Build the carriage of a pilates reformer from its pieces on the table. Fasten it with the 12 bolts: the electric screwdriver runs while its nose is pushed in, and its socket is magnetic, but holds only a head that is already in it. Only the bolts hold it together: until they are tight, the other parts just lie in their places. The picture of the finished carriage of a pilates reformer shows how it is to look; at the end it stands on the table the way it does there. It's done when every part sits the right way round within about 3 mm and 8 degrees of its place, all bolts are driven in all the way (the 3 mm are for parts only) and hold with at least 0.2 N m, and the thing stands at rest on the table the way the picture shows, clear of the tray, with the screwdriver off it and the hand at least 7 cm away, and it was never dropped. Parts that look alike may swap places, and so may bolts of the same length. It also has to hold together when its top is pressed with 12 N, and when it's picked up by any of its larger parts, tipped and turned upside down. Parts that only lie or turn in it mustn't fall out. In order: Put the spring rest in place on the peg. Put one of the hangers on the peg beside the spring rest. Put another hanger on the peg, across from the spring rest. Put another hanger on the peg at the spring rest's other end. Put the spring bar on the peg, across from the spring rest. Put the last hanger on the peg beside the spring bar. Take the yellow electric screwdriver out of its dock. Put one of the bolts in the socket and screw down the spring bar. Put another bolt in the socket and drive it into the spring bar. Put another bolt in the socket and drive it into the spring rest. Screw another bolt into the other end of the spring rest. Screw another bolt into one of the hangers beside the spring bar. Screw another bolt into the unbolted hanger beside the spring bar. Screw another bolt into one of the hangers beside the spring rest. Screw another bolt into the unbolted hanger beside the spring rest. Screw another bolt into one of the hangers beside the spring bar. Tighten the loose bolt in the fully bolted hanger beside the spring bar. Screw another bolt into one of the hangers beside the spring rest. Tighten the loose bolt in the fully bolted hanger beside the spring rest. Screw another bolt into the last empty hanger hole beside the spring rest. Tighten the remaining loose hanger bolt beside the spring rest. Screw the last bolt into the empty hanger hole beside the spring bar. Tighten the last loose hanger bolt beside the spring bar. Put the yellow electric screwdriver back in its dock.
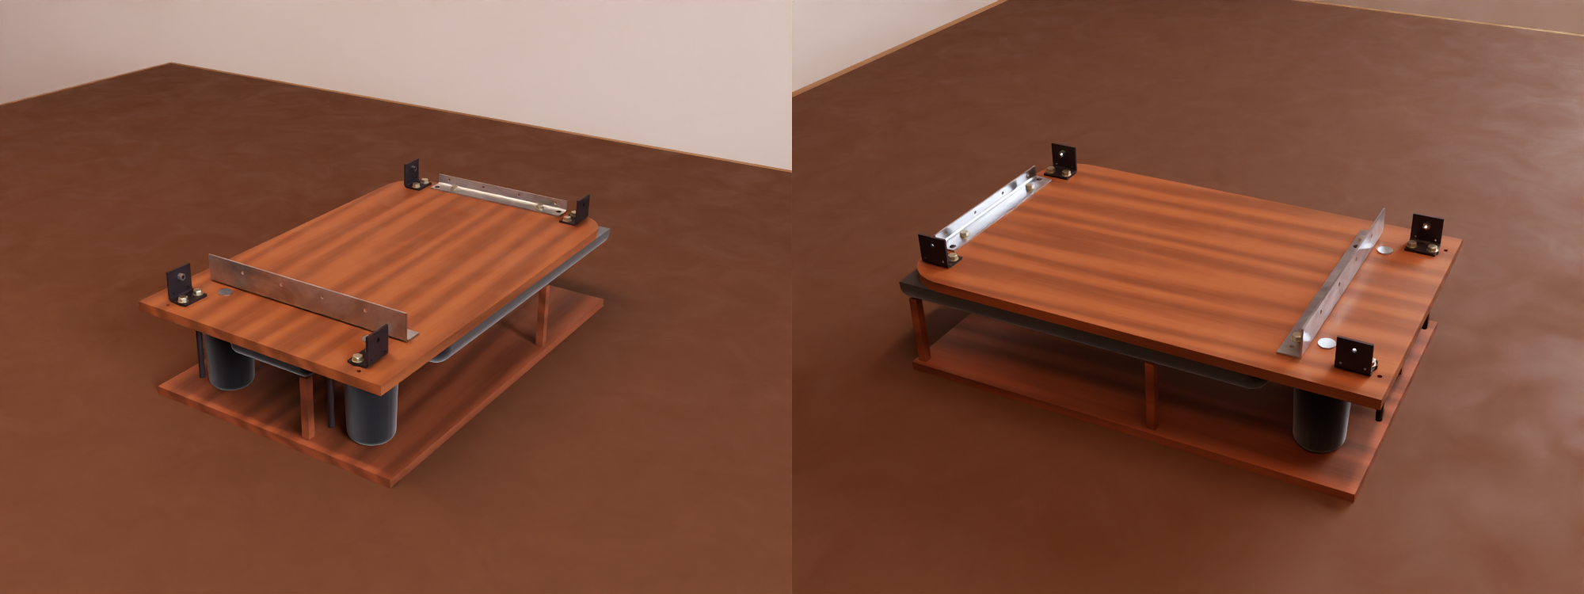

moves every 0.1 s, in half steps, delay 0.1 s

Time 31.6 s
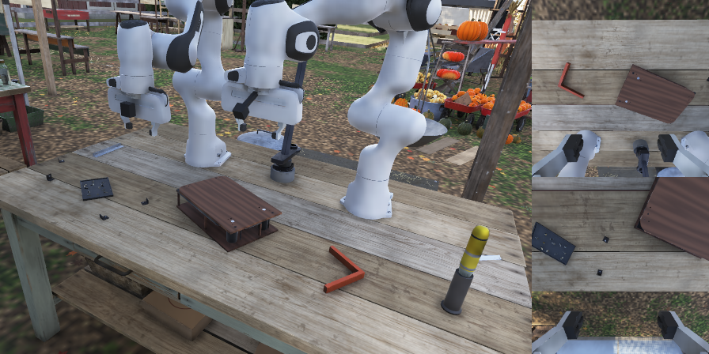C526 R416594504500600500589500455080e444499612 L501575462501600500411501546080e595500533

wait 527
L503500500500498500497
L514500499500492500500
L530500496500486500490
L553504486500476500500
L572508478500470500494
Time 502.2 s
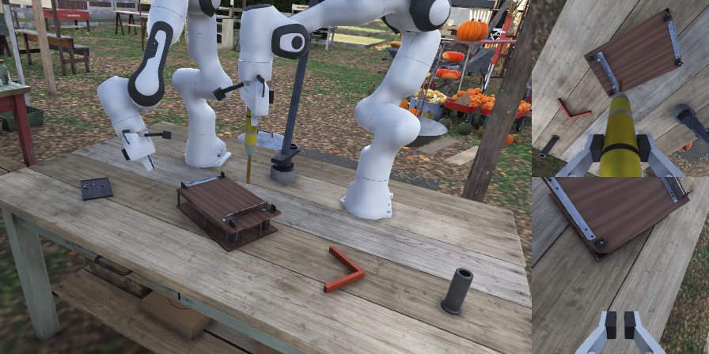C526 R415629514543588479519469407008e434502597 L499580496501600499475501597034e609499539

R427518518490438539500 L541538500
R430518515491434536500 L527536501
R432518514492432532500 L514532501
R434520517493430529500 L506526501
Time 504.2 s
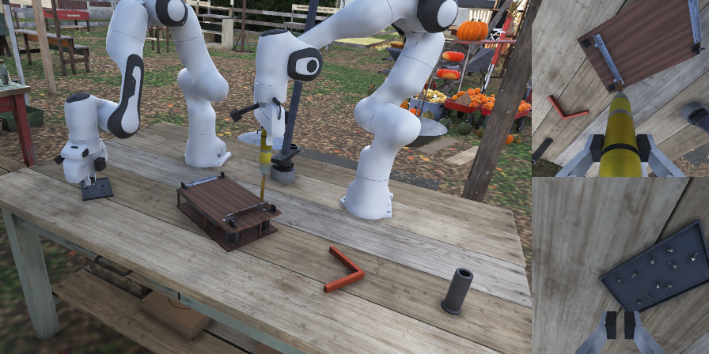C526 R363652525500600500502500600008e410514584 L507592497501600499475501597034e611500539

R500534500
R501518502
hold
hold
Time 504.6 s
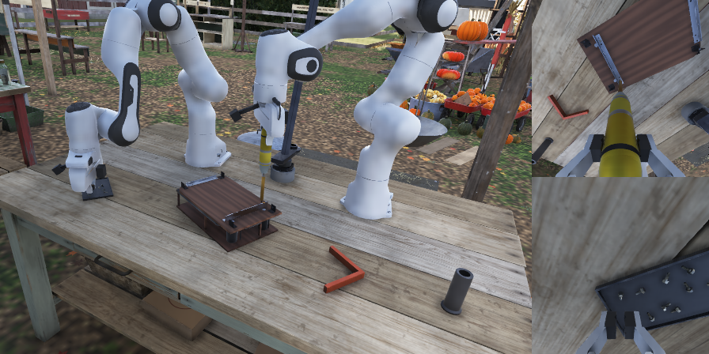C526 R363658526500600500490500599008e406518581 L507592497501600499475501597034e611500539

hold
hold
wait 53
R500502500
R500510500e501506489 L502502499
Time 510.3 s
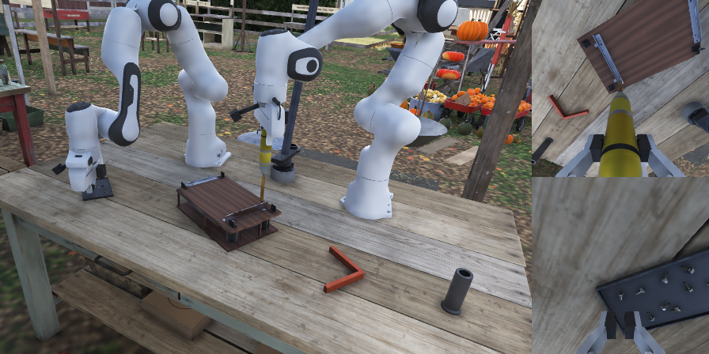C526 R363658525500600500490500600008e406518581 L507592497501600499475501597034e611500539

R501520502 L502508499
R501522502 L502510499
R498518501 L502510499
R500512500 L500508500
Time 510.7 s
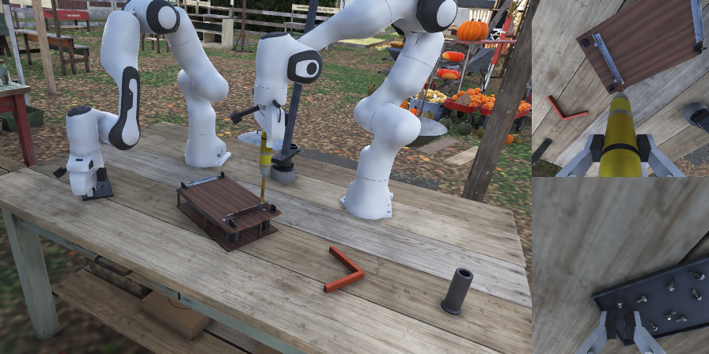C526 R363662526500600500490500600008e405520579 L508594497501600499475501597034e611500539

R500508500 L500506500
hold
R500502500
R500500500500502500492
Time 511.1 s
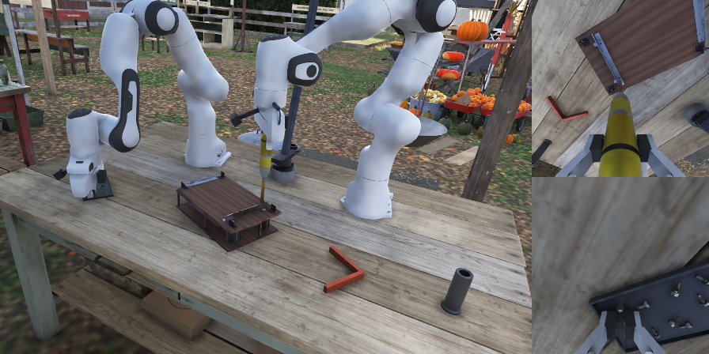C526 R363663526500600500490500600008e404521578 L508595496501600499475501597034e610500539

L500498500
R500500500
hold
hold
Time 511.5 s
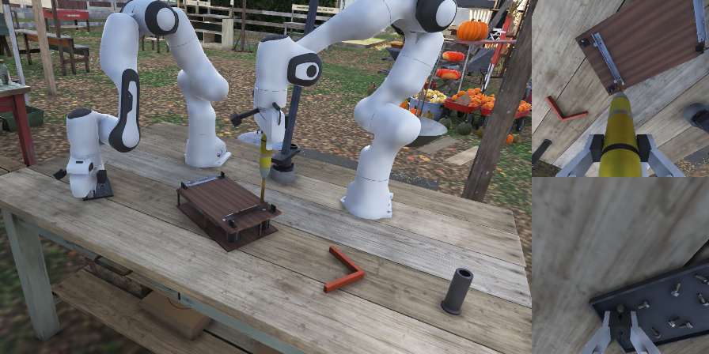C526 R363663526500600500491500600002e404521578 L508595496501600499475501597034e610500539

L500500500
hold
L500500500
hold
L500500500
hold
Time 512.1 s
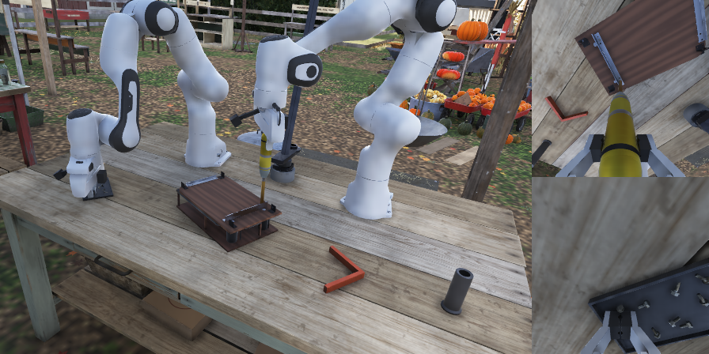C526 R363663526500600500491500600002e404521578 L508595496501600499475501597034e610500539

L500502500
hold
hold
hold
